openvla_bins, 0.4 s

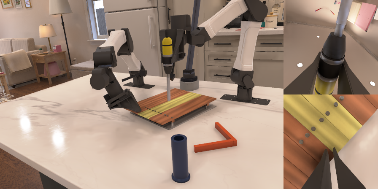R -11 56 944, 50 86 14, 1 15 -99, 9. L 84 -110 790, -36 33 -88, 93 6 -36, 31. Camera 411, -10 -94 -32

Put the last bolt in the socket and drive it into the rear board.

128 128 128 129 128 128 32 128 127 127 128 128 128 90
